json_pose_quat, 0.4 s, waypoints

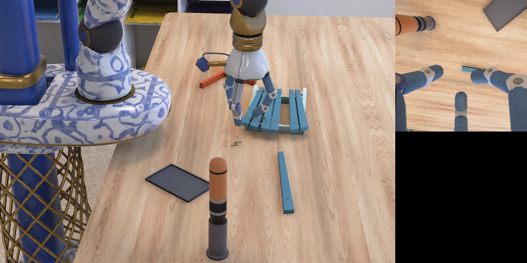R 429 -338 272, 0 0 -100, 33 94 0, 39, tips 0 -36 144, 20 12 141, -20 11 141. Base. Camera 415 -1570 903, -6 87 -48, 100 7 0
{"arm": {"position": [0.429, -0.338, 0.272], "rotation": [0.000, 0.168, 0.986, 0.001], "gripper": 0.039, "thumb": [0.000, -0.036, 0.144], "index": [0.020, 0.012, 0.141], "middle": [-0.020, 0.011, 0.141]}, "base": [0.000, 0.000, 0.000]}

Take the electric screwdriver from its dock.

{"arm": {"position": [0.380, -0.465, 0.264], "rotation": [0.000, 0.090, 0.996, 0.001], "gripper": 0.080, "thumb": [0.000, -0.048, 0.146], "index": [0.041, 0.024, 0.147], "middle": [-0.042, 0.024, 0.146]}}
